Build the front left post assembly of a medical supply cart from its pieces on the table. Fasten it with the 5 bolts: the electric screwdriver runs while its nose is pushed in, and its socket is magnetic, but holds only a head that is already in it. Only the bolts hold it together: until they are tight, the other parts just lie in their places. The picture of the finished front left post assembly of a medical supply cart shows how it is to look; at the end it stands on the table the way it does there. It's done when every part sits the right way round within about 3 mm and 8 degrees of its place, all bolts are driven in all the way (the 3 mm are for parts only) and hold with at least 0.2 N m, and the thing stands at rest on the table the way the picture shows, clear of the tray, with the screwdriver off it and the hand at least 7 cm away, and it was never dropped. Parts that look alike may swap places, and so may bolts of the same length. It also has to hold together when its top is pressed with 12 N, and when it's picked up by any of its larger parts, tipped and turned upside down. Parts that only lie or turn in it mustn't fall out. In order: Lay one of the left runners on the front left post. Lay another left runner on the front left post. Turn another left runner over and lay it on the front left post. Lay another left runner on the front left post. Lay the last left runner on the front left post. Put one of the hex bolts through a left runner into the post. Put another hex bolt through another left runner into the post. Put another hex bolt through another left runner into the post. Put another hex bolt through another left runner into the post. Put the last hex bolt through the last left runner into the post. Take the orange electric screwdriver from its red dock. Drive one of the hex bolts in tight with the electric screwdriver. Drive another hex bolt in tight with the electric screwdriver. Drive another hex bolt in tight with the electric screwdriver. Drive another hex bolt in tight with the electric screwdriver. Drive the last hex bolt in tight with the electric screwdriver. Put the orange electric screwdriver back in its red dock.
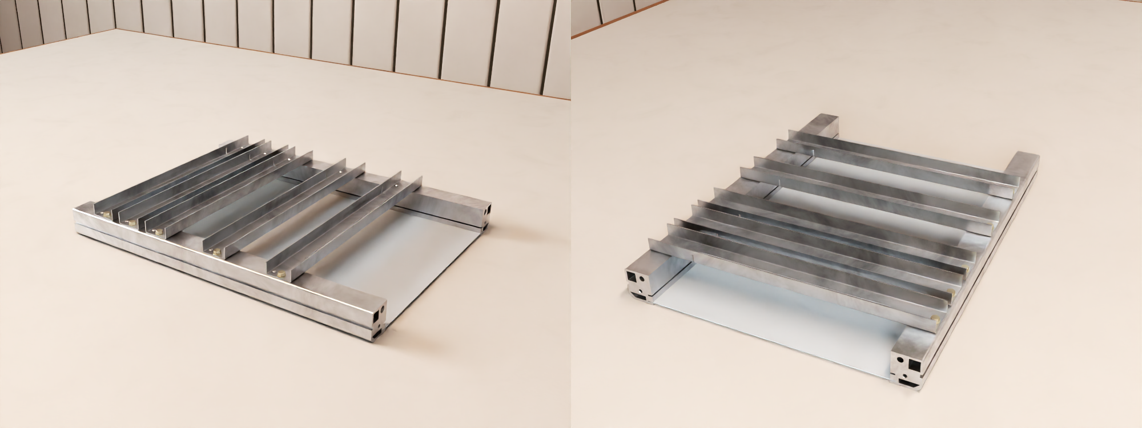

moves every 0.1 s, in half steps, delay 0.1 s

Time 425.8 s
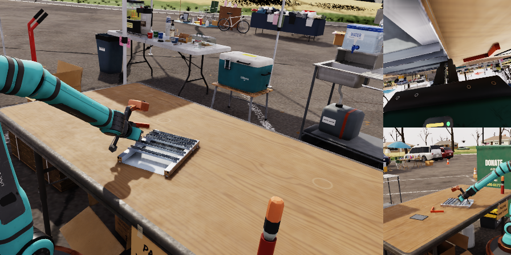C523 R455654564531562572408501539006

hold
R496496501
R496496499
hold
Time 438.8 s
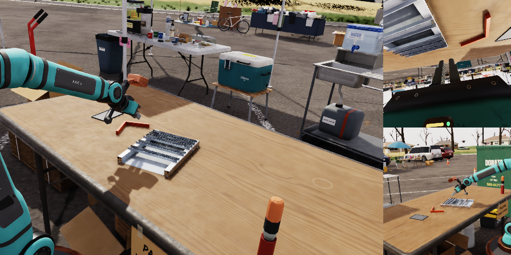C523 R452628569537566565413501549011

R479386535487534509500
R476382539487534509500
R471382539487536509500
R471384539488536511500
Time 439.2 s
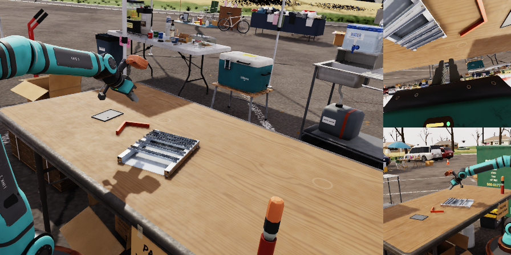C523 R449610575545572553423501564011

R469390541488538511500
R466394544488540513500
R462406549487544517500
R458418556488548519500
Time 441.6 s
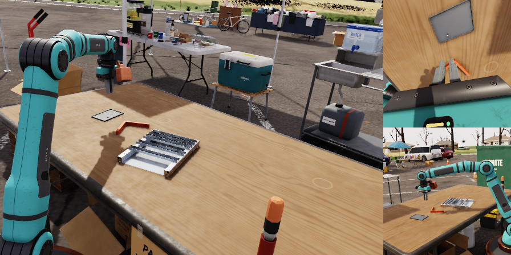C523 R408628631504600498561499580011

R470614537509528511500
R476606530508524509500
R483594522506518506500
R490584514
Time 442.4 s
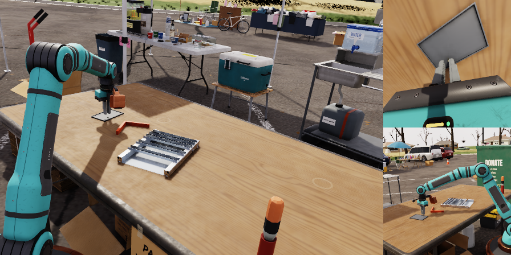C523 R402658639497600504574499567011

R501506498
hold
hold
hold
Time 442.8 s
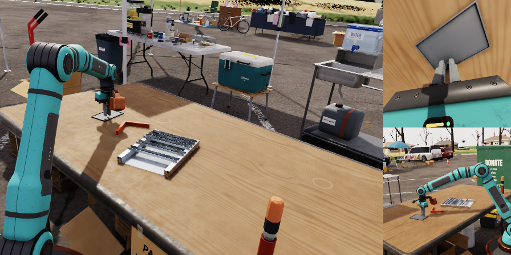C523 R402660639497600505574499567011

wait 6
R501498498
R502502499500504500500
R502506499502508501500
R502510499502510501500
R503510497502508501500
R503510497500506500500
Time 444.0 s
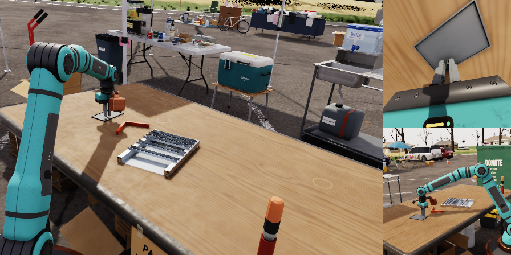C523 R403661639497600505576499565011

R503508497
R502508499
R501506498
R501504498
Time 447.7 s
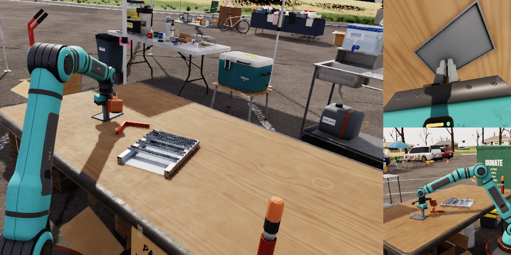C523 R401663640497600505578499563008

hold
hold
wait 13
R504496495500498500500
R507494492500496500500
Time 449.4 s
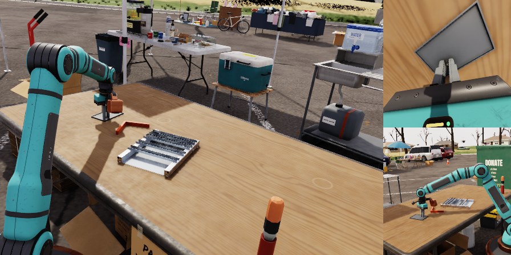C523 R401663640497600506578499563010

R507494490500494500500
R507496490500494500500
R506500494
R504504495
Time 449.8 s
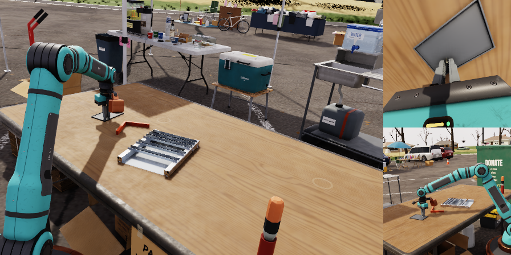C523 R402663639497600505576499565010

R503504497
hold
R501496498
hold
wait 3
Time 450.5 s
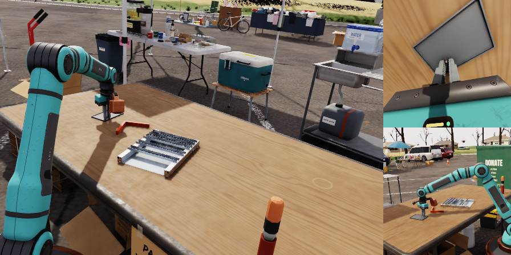C523 R402663639497600505576499565010

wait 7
R501496496
R502496494
hold
R501498496500500500490
hold
hold
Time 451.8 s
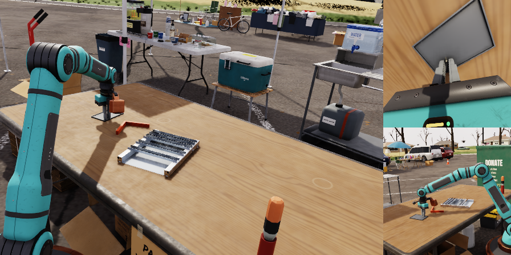C523 R402663639497600505576499565009

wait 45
R501494498
R501480498
R506460495500498500500
R519434487499490498500
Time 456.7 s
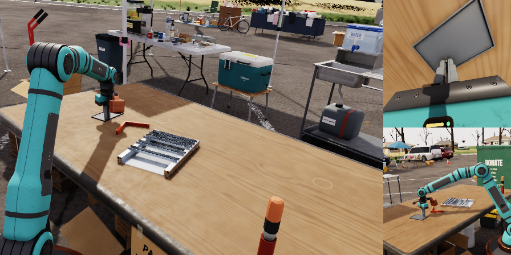C523 R402662639497600505576499565006

R538418478497482497500
R564418467495472494500
R586426459494462494500
R598436452494456492500
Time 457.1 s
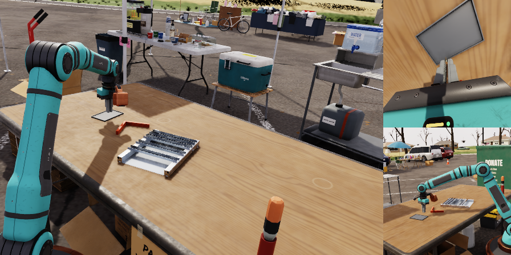C523 R407652636498600503570499571006

R604442448494454492500
R604442448495452490500
R604442446495452490500
R600446445495448488500
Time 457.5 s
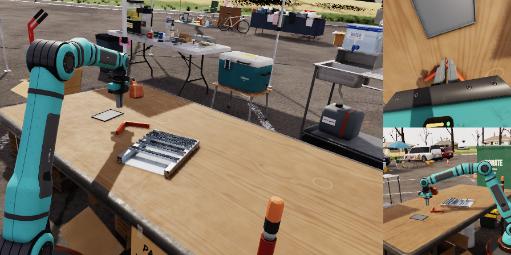C523 R423642629501600500551500586006

R598452440497446489500
R589456433497444489500
R583462425499444489500
R574468416499442489500
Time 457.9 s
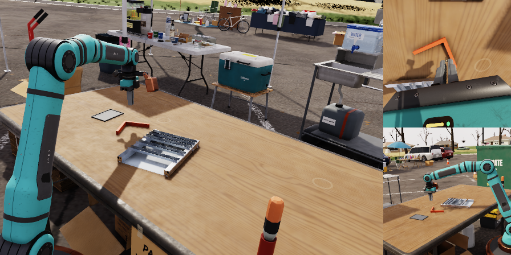C523 R438635620507600498524500597006

R565472411499442489500
R558478405502440488500
R551484401502440488500
R543490398505440485500
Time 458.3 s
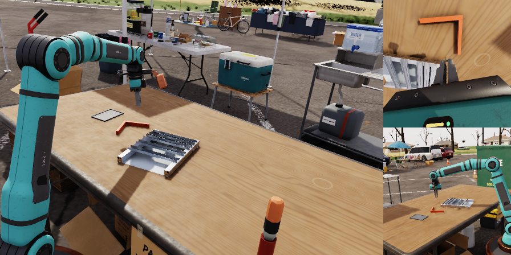C523 R449630607513599500491501600006

R533494397505440483500
R525500397508442480500
R520504399512444474500
R515510402517446472500
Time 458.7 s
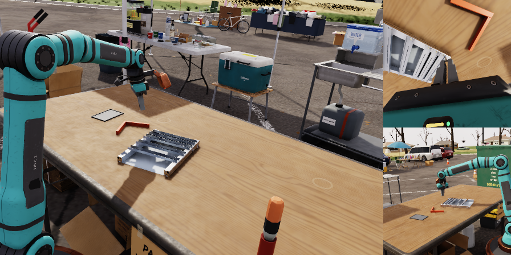C523 R455630591520598508459501591006

R508512406522448469500
R499516408526450468500
R488518409531452468500
R479522410535456467500
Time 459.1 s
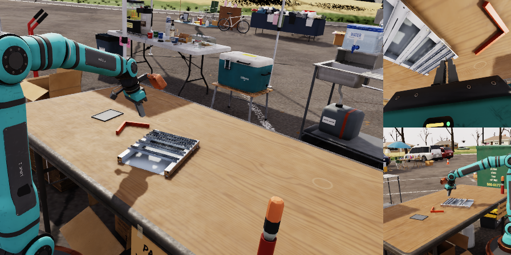C523 R457632576530592525434501575006

R475524411537458467500
R472526412540458470500
R473526417539460474500
R477526430533468481500
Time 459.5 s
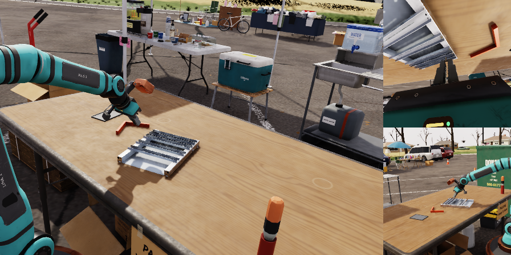C523 R453636562536579550418502557006

R483526447526476485500
R487526460520482489500
R491534468515486492500
R493546475512490495500
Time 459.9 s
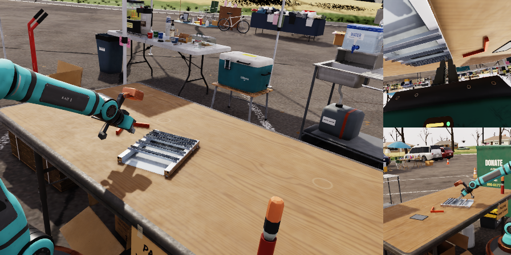C523 R450641553533566567410502543006

R497552482507494496500
R499546489
R500532494
hold
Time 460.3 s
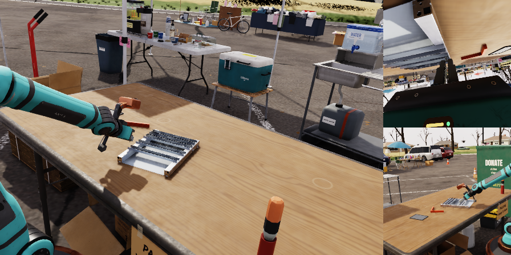C523 R449648550531562572408501539006

hold
hold
hold
R500498500
hold
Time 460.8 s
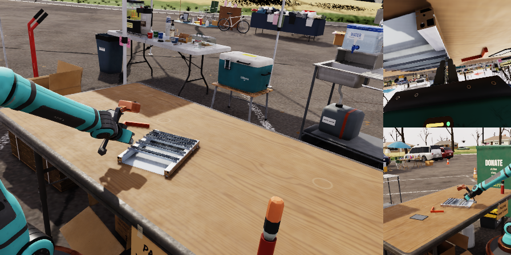C523 R449650549531562572408502539006

hold
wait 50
R499502498
R499508496
R501516496
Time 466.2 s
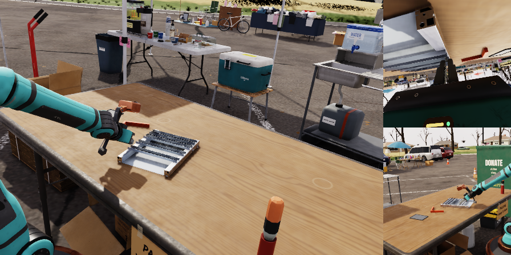C523 R449650550531562572408502539006

R501518496
R501516498
R501510498
R500504500
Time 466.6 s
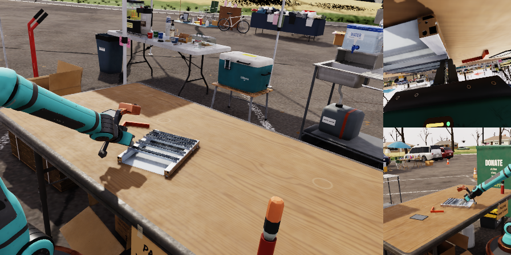C523 R449653549531562572408502539006

R501502502
hold
R502502501
R501500498
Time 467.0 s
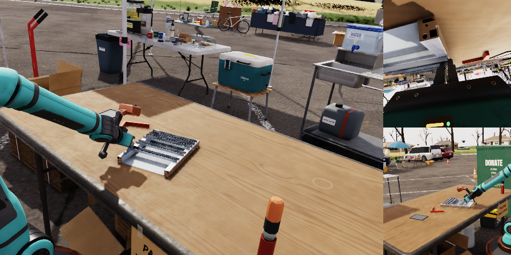C523 R449654550531562572408502539006

hold
hold
hold
hold
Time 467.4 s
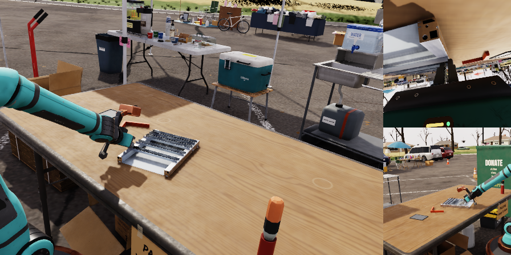C523 R449654550531562572408501539006

hold
hold
hold
R501498498500500500514
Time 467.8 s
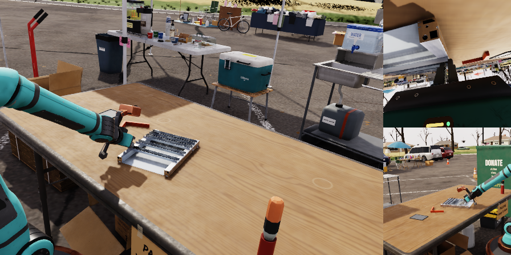C523 R449654550531562572408501539006

R501498498500500500505
hold
hold
hold
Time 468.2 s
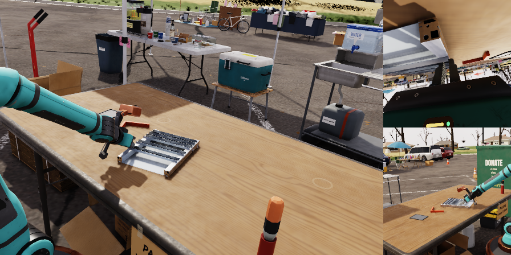C523 R450654549531562572408501539011

hold
hold
hold
hold
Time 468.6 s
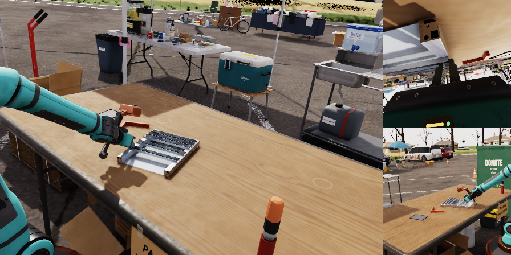C523 R450654549531562572408501539011

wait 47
R499490498
R499474498
R502452494
R507426490
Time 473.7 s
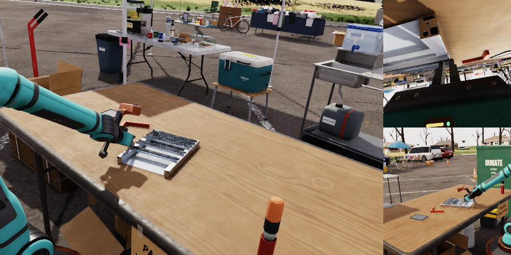C523 R450653549531562572408501538011

R517412478498502501500
R535412454493504502500
R554426426488506505500
R573444403484508506500
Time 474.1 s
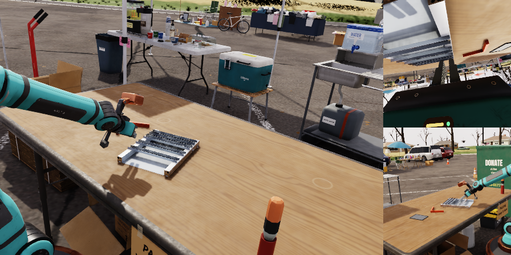C523 R453640545531563571408501539011

R585458392481508507500
R591466387481508509500
R591466387481510509540
R586466388481510509540
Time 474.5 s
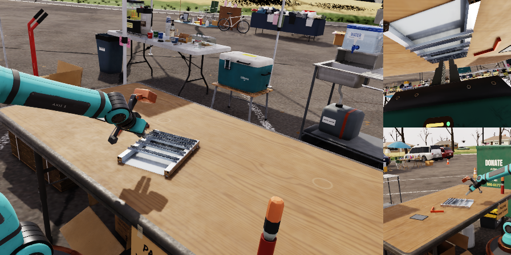C523 R466633529531571563410501543012

R582466387481510509539
R582466387481508509500
R587466386483508509500
R589466387483508509500
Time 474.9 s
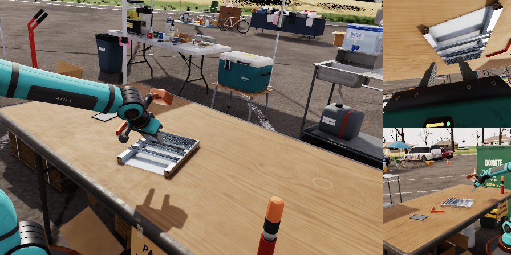C523 R479628511530579554412501547051

R589466387481510509500
R587468386481510509500
R587470386481510509500
R587470386482508511500
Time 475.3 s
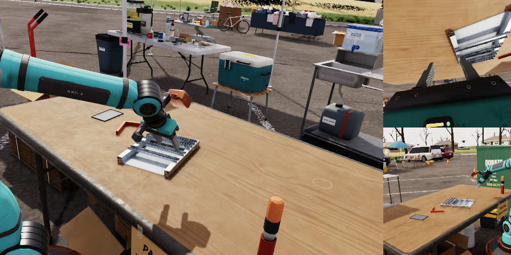C523 R493623493528585545414501552060

R589468385482508511500
R589468385482508511500
R589466385482508511500
R589468385482508511500
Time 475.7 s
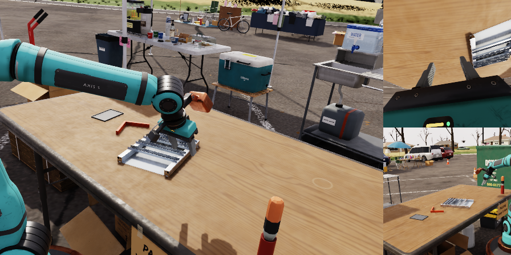C523 R506618475524591535417501556060

R587468386482508511500
R586468388482508511500
R588466391482508511500
R588464391482508511500
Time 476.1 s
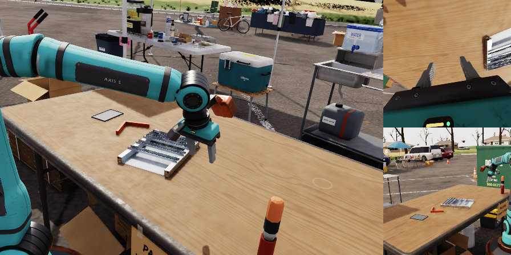C523 R520613457519595525420500559060

R587462393484508512500
R586464395484508512500
R586464395484508512500
R585464392484508512500
